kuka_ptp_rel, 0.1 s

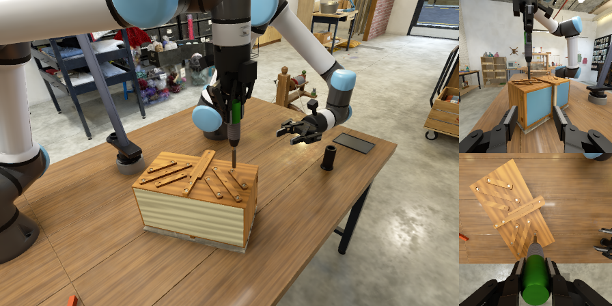R joints 39 21 63 84 90 39, 475 90 358, 0 0 -100, 0 100 0, 31. L joints -33 25 107 41 43 0, 487 327 190, -17 -99 1, -99 17 0, 55. Camera 854 -306 619, -58 58 -57, 72 70 -3

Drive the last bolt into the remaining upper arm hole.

R: GRIP(21.2)
L: PTP_REL {A1 -0.02, A2 0.08, A3 -0.05, A4 0.02, A5 0.02, A6 -0.01}
L: GRIP(55.5)
